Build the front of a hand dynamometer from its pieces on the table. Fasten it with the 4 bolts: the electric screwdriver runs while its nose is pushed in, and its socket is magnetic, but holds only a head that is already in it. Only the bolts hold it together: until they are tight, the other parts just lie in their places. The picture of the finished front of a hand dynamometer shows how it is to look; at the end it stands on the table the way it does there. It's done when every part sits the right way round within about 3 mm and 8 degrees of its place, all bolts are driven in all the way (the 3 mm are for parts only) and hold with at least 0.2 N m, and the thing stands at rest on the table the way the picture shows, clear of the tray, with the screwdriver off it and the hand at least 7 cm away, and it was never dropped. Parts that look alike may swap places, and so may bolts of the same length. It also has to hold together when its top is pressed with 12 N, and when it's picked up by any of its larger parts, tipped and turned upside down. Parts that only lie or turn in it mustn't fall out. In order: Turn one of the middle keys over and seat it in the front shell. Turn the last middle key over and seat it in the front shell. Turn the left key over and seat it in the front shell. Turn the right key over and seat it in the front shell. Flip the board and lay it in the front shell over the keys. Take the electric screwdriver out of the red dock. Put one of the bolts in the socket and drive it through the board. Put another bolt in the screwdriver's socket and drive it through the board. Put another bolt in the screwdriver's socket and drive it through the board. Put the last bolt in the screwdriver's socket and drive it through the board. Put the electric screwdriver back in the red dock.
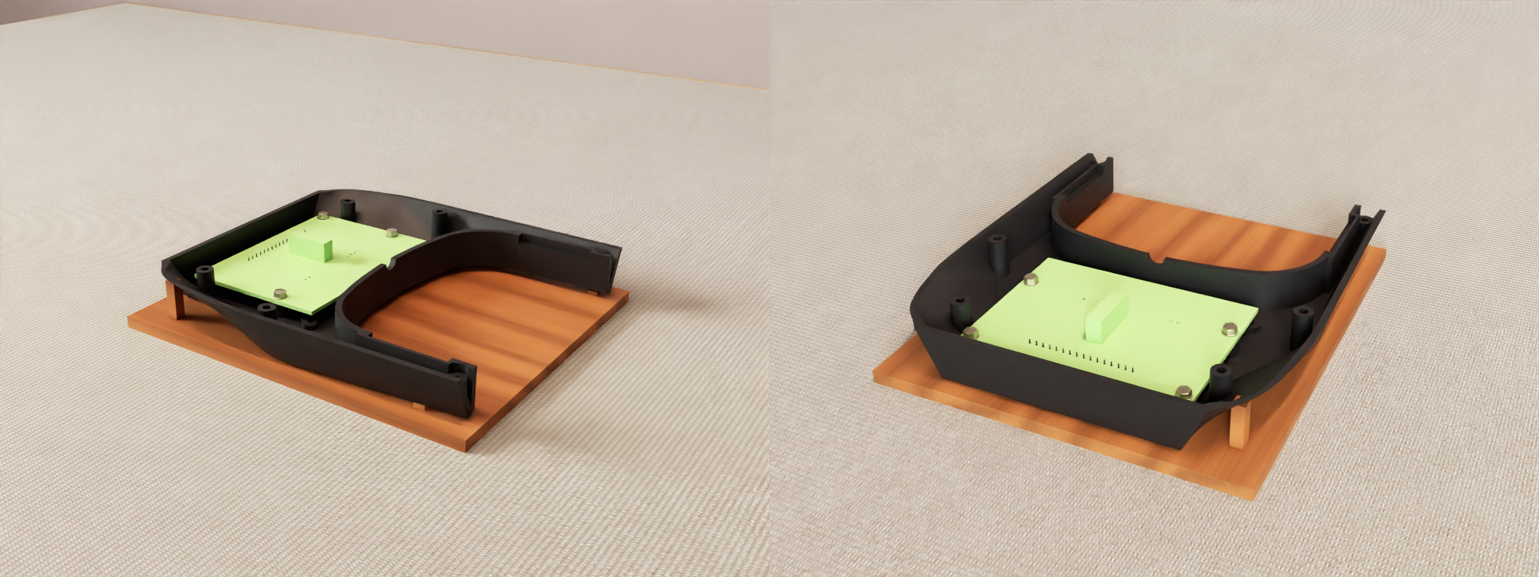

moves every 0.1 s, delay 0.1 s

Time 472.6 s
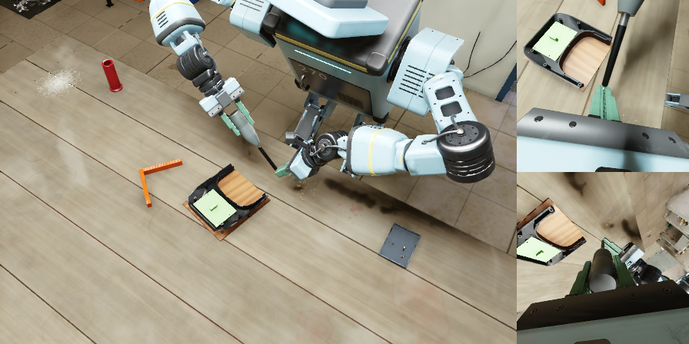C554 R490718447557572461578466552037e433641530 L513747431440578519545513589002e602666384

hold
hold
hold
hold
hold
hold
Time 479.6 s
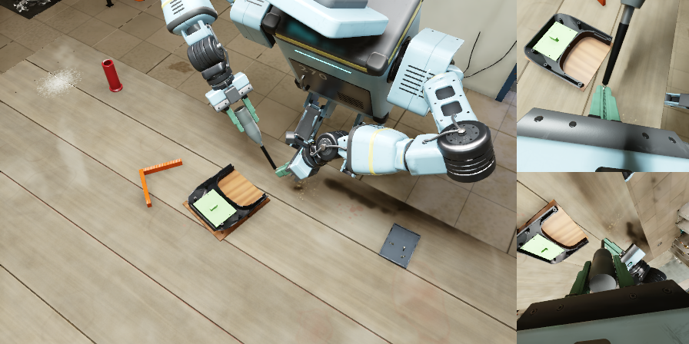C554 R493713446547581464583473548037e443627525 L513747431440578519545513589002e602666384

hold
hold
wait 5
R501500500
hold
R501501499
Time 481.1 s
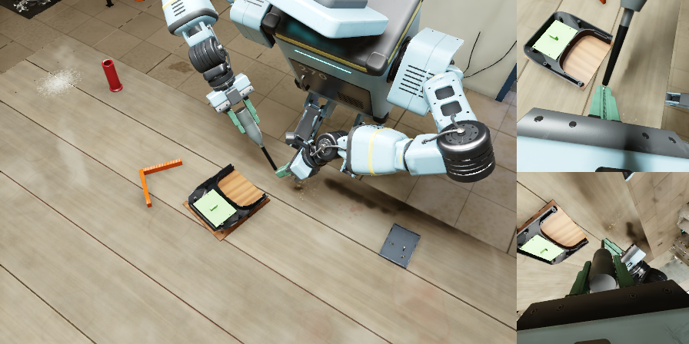C554 R494714446547581464583473548037e443627524 L513747431441579519545513589002e602666384

R502503499500500500500
R502504498
R502504498
R502503497
R502503498
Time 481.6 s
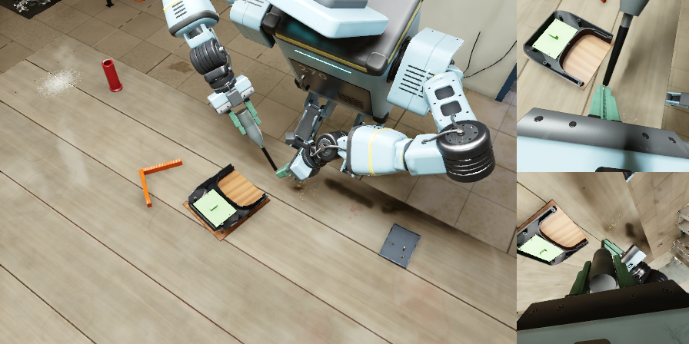C554 R494715445547581465583473549037e444627523 L513747431441579518545513589002e602666384

R500499500 L500499500500500500500
hold
hold
hold
hold
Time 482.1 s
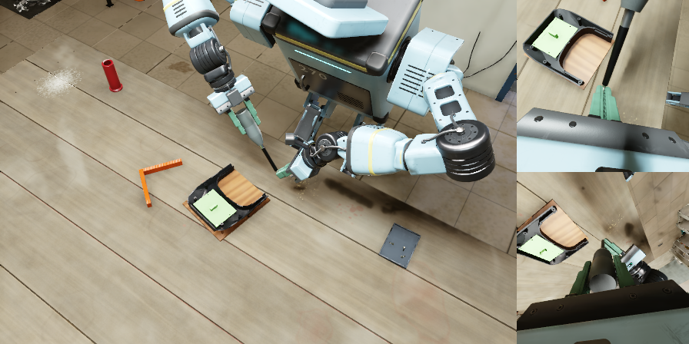C554 R494715445547581465583473548037e444627523 L514748430442579518544512589002e602666384

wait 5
R500500500
R500499501
R499497501
R497494502
R496493502
R496493503
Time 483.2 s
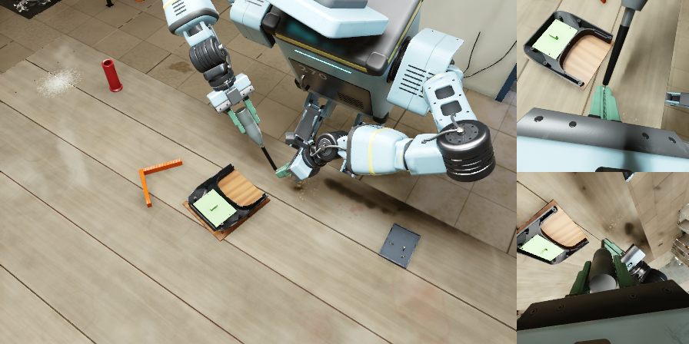C554 R494714446547581464583473548037e444627525 L513747430441579519545513589002e602666384

R497494502
R498495502 L501501500
hold
L500501500
hold
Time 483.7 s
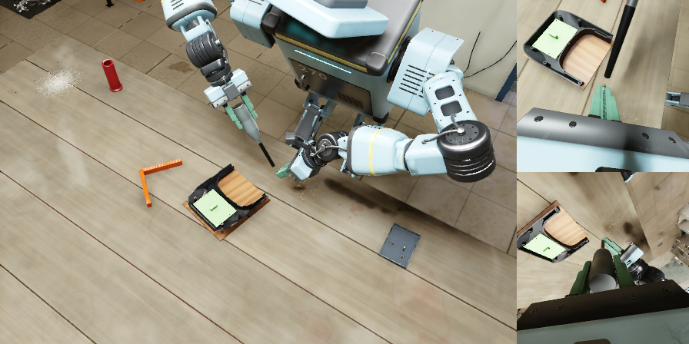C554 R492711447547581464583473548037e444627527 L513747430441579519545512589002e602666384

hold
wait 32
R500500500
R499501500499500498500
R497504501498499497500
R495506502497499495500
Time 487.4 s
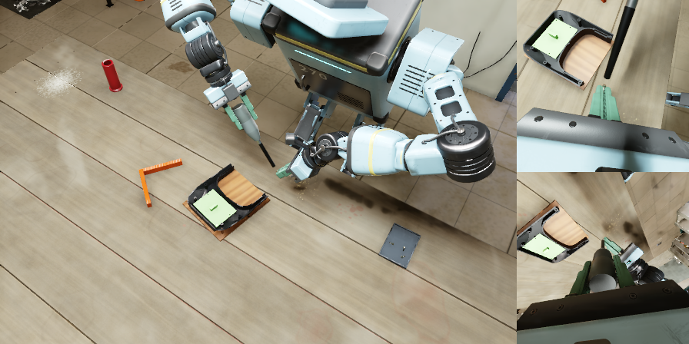C554 R492712447548580464583472549037e443627528 L513747430441579519545512589002e602666384

R495508502497499493500
R494510502496499492500
R493511502496499492500
R493510502496499493500 L500499500
R494509501496499493500
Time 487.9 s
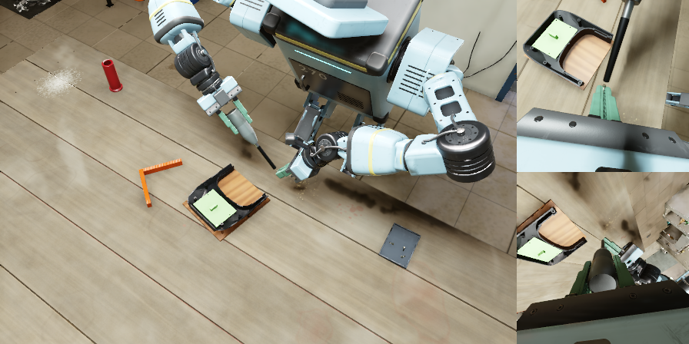C554 R489718448559570460578465552037e433640532 L513747430441579518544512589002e602666384

R496507500497499494500
R498506500498500496500
R500503499
R501501500499500499500
R501499500
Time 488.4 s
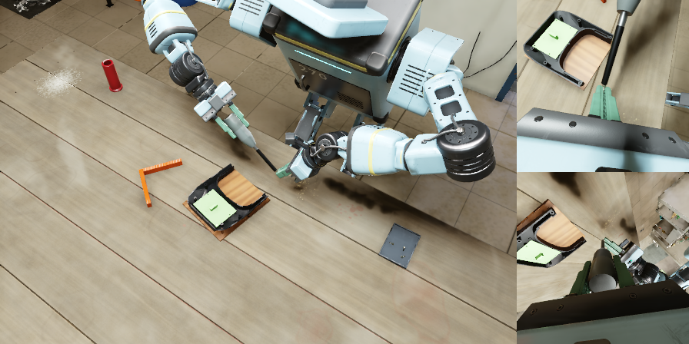C554 R487721448564564458575462554037e427650534 L513747430441579519545512589002e602666384

hold
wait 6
R501500500
R502500500
R502500499
R502500499
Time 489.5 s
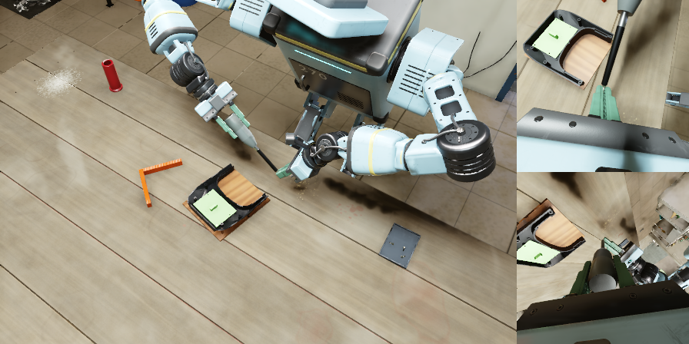C554 R488721448564564457575462554037e427650534 L514747430441579518544512589002e602666384

R502501498
R503502499
R503502499
R503502499
R503502498
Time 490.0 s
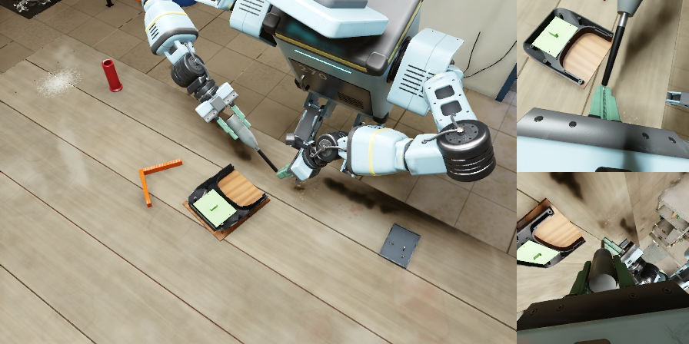C554 R488722447564564457575462555037e427650533 L514748430442579518544512589002e602665384

R503502498
R504502498
R504503498
R500499500500500500500 L500499500500500500500
R499499501500500500500
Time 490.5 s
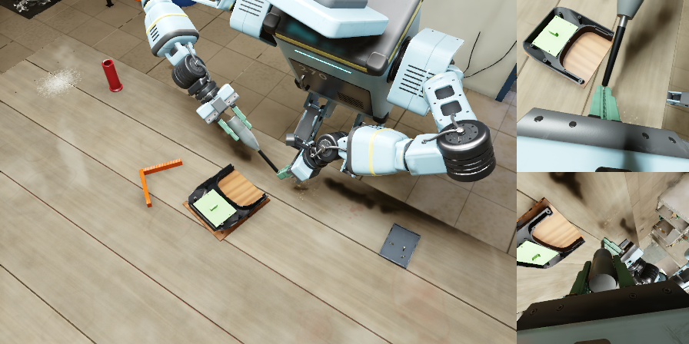C554 R489722447564564458574462555037e427650532 L514748430442580518544512589002e602666384

hold
hold
hold
hold
hold
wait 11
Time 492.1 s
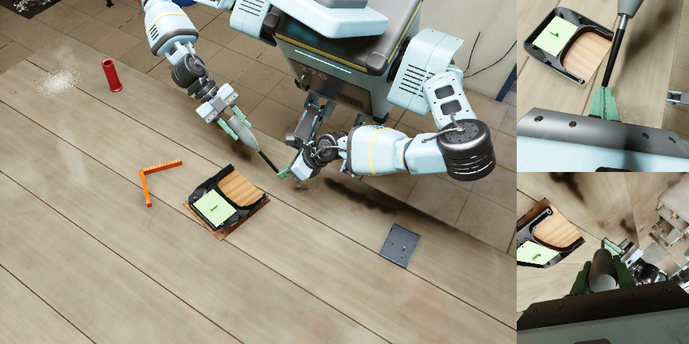C554 R489722447564564458574462555037e427650533 L514748430442580518544512589001e602665384

hold
hold
hold
hold
hold
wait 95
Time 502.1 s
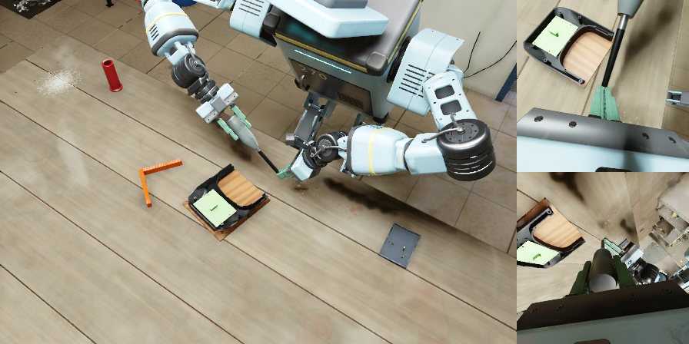C554 R489722447564564458574462555037e427650533 L514748430442580518544512589001e602665384

hold
hold
hold
hold
hold
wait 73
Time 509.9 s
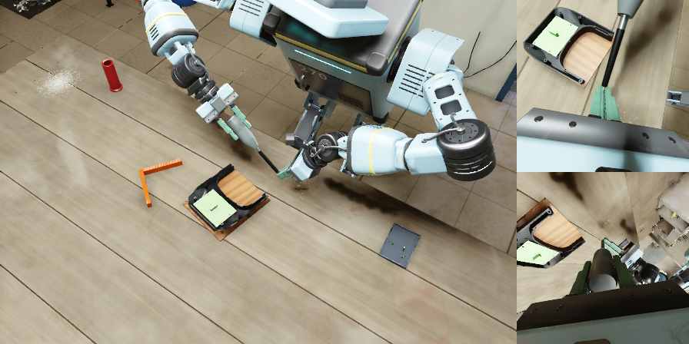C554 R489722447564564458574462555037e427650533 L514748430442580518544512589001e602665384

hold
hold
hold
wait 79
L500500500500500500514
L500500500500500500508
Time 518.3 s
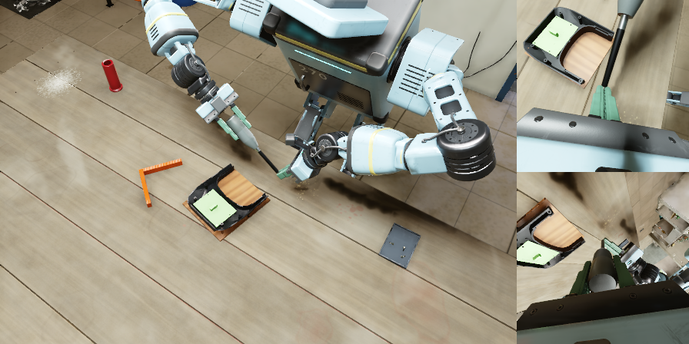C554 R489722447564564458574462555037e427650533 L514748430442580518544512589001e602665384

hold
R500499500
hold
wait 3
R499498501 L501499500e504504499
R498497502 L503496500
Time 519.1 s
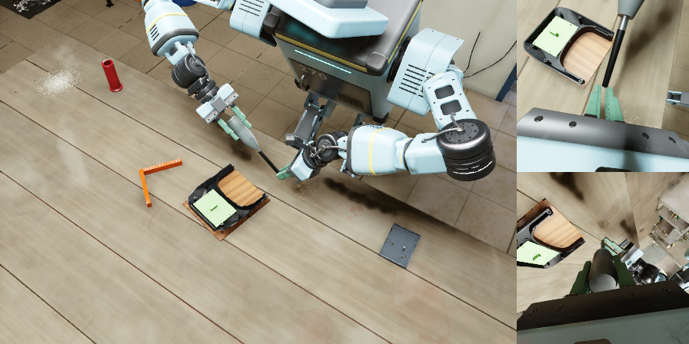C554 R489722447564564458574462555037e427650532 L514748430442580518544512589009e602665384

R497496502 L506493499
R496494502 L508488497
R494493504 L511486495501499500500
R490491505 L513482493503497500500
R485488506 L513481492504494499503e522483505
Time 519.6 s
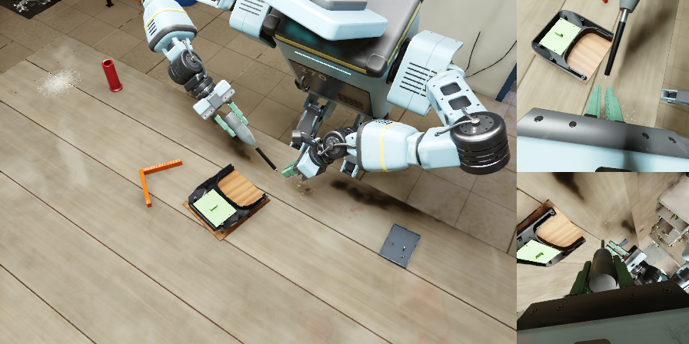C554 R486719449564564458574462555037e428650536 L518742428442579518543511589009e608661385

R480484508 L513483489506491498503
R476481509 L514486486508490497497
R473479510 L514488483509488497500e525490507
R474479509 L514489481509487497500
R479483506 L515491481509487496497
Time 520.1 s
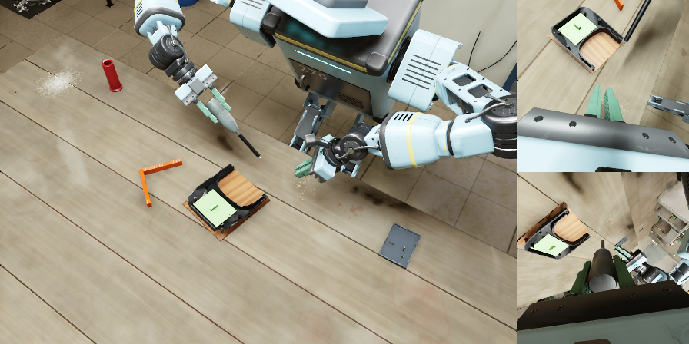C554 R474710453564564458574462555037e428651547 L526734421441579518526497597008e621653389

R485489503 L514492483509488497500
R491494501 L512494485508490498500
L510495488506492498500
L507496491504494498500
R500499501 L504497495
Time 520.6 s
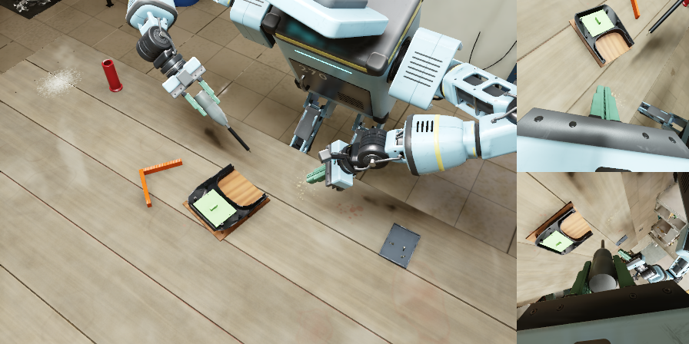C554 R468706455564564458574462555037e429651552 L532730412442579518506482598001e633654391

L501499498501499500500
hold
hold
hold
hold
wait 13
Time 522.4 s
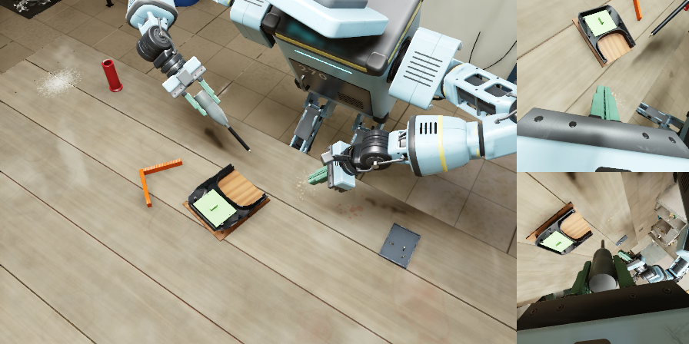C554 R468706455564564458574462555037e429651552 L533730412442579518504481598001e635655392

hold
hold
hold
hold
hold
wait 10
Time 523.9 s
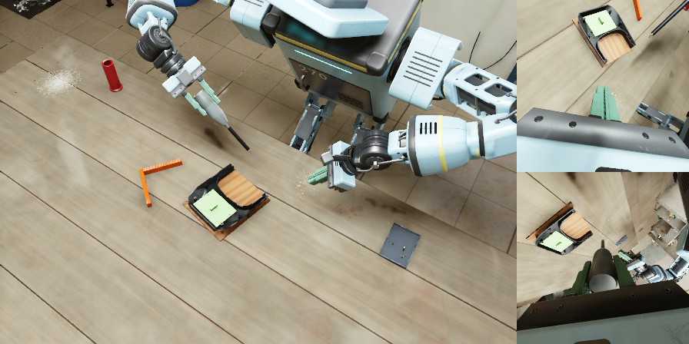C554 R468706455564564458574462555037e429651552 L533730412442579518504481598001e635655392

hold
hold
hold
hold
hold
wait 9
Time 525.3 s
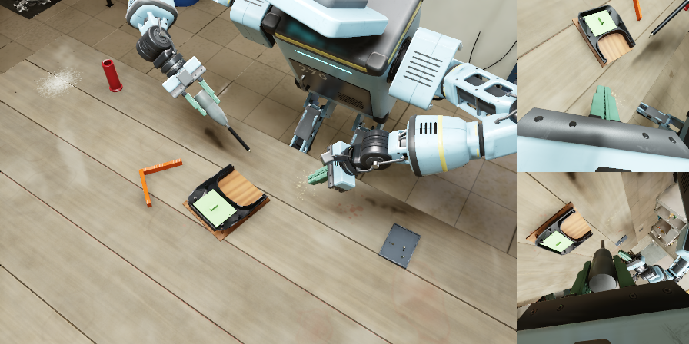C554 R468706455564564458574462555037e429651552 L533730412442579518504481598001e635655392

hold
hold
hold
hold
hold
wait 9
